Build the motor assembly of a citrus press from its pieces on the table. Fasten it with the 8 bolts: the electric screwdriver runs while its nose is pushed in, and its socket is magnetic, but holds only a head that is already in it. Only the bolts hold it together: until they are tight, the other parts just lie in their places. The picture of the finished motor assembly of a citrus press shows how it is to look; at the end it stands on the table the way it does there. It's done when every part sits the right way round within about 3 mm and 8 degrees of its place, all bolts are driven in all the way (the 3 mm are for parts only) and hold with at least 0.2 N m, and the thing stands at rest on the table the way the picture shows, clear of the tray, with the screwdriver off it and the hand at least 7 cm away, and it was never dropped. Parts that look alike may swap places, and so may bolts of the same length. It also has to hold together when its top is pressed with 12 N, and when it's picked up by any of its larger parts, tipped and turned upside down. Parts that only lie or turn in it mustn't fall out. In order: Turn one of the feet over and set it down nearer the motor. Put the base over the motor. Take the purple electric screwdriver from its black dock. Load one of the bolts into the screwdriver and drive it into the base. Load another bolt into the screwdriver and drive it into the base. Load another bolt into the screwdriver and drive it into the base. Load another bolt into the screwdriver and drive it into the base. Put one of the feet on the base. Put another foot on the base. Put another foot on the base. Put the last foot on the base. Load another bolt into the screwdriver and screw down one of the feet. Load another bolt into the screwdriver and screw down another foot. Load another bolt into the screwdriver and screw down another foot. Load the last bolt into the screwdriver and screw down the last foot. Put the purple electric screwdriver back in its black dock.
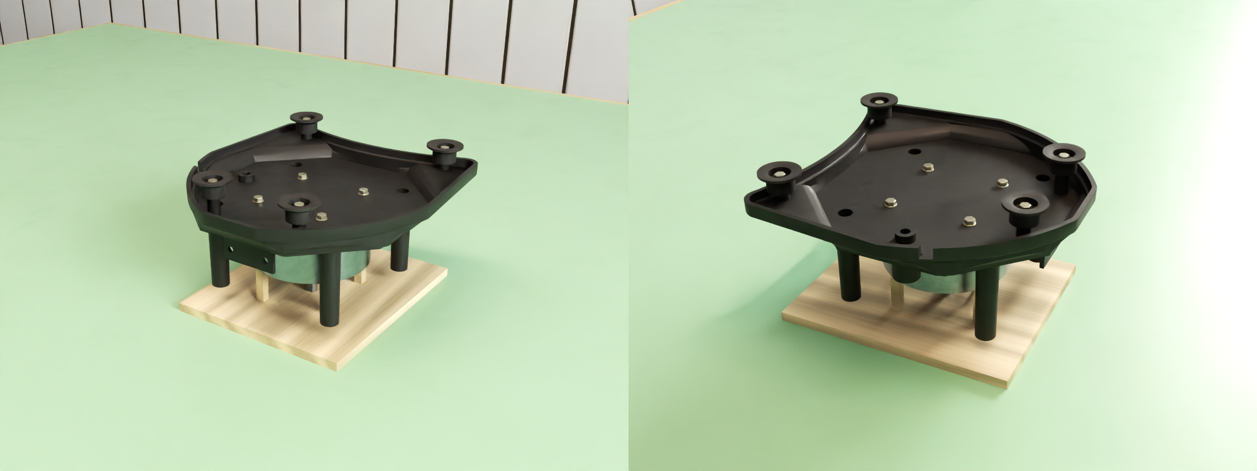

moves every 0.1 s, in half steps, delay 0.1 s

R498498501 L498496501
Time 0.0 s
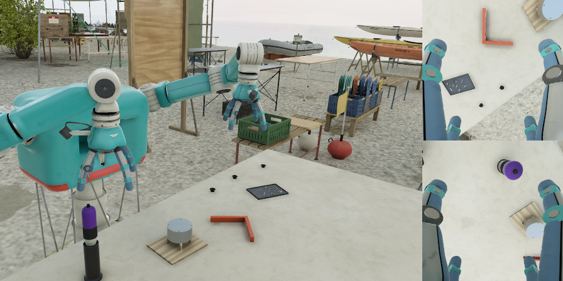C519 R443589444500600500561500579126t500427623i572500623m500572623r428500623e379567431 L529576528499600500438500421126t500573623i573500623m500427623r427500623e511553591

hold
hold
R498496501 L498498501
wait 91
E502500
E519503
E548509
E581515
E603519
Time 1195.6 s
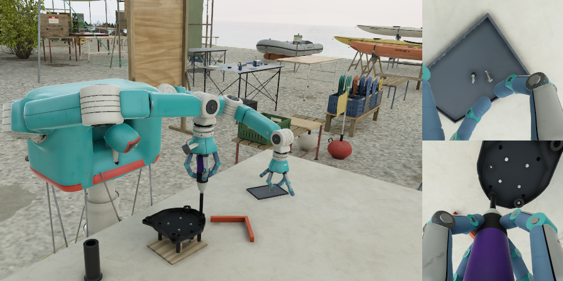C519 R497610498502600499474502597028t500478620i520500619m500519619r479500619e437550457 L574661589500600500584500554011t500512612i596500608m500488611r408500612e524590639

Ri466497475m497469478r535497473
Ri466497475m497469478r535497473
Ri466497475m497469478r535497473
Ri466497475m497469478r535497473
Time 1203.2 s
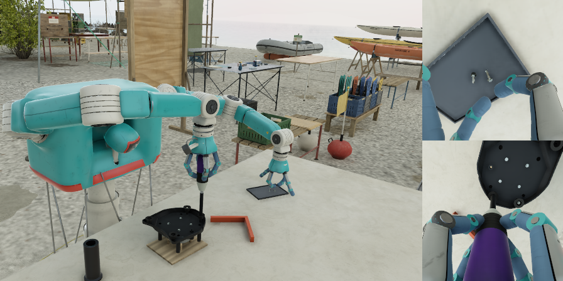C519 R497610498502600499474502597028t500478620i520500619m500519619r479500619e437550457 L574661589499600500584500554011t500512612i596500608m500488611r408500612e524590639

Ri467497476m497469478r536497473
Ri467497476m497469478r536497473
Ri467497476m497469478r536497473
Ri467497476m497469478r536497473
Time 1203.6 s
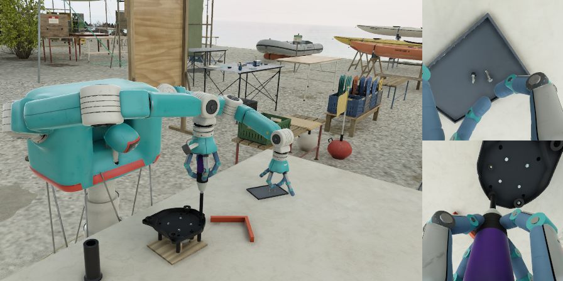C519 R497610498502600499474502597028t500478620i520500619m500519619r479500619e437550457 L574661589500600500584500554011t500512612i596500608m500488611r408500612e524590639

Ri467497476m497469478r536497473
Ri467497476m497469478r536497473
Ri467497476m497469478r536497473
Ri467497476m497469478r536497473
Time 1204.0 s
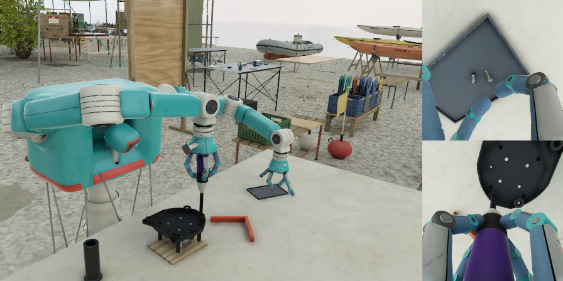C519 R497610498502600499474502597028t500478620i520500619m500519619r479500619e437550457 L574661589500600500584500554011t500512612i596500608m500488611r408500612e524590639

Ri467497476m497469478r536497473
Ri467497476m497469478r536497473
Ri467497476m497469478r536497473
Ri467497476m497469478r536497473
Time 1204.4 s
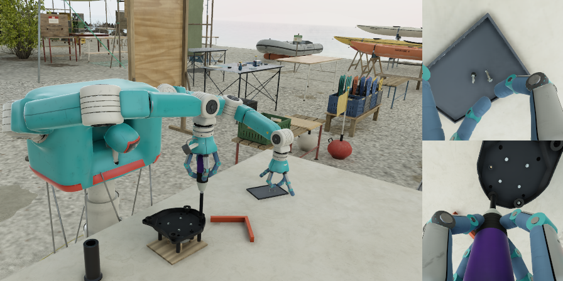C519 R497610498502600499474502597028t500478620i520500619m500519619r479500619e437550457 L574661589500600500584500554011t500512612i596500608m500488611r408500612e524590639

Ri467497476m497469478r536497473
Ri467497476m497469478r536497473
Ri467497476m497469478r536497473
Ri467497476m497469478r536497473
